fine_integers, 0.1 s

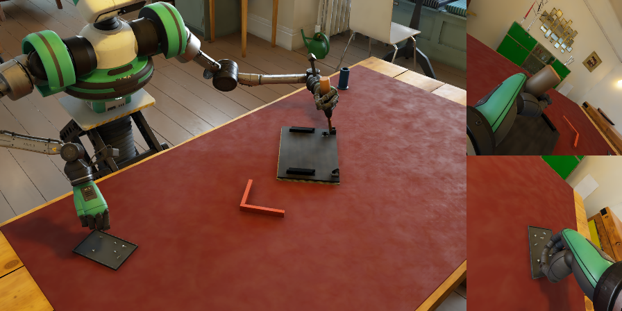R 449 -292 801, -1 0 -100, 99 -17 -1, 0, tips 17 41 107, 19 50 108, 6 44 65, -10 42 58, -22 41 52. L 529 497 927, 33 -94 -12, -93 -31 -19, 0, tips 14 -47 121, 23 -43 123, 5 -46 123, -9 -34 66, -21 -36 66. Base. Camera 1409 -653 1720, -62 54 -58, 66 75 0
44920,-29217,80066,-23973,-20185,139,0,1713,4125,10652,1948,5014,10767,613,4437,6450,-1039,4177,5751,-2150,4115,5219,52921,49721,92677,14822,-12745,15067,0,1412,-4713,12109,2313,-4348,12332,490,-4615,12310,-870,-3382,6566,-2122,-3578,6590,0,0,0

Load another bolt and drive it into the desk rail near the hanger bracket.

44880,-29251,80055,-23974,-20184,129,0,2007,5622,9653,2232,3714,9766,609,4437,6440,-1060,4181,5738,-2128,4066,5291,51862,48195,91811,15084,-14205,15243,0,1408,-6512,11210,1790,-3153,11630,495,-3543,11621,-920,-3697,6034,-2081,-3935,5855,0,-13,2
